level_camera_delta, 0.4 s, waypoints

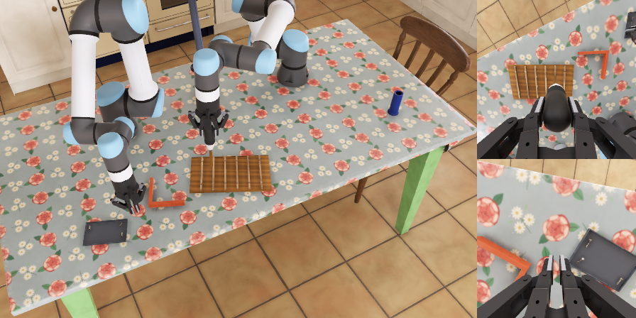R -381 1307 988, 11 98 -15, -82 1 -58, 9. L -114 1096 1147, -3 100 -3, -100 -3 -3, 36. Camera 2151, -1 73 68, 100 1 0

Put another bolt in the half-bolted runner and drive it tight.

R459519456517545509501 L500499500500500500491
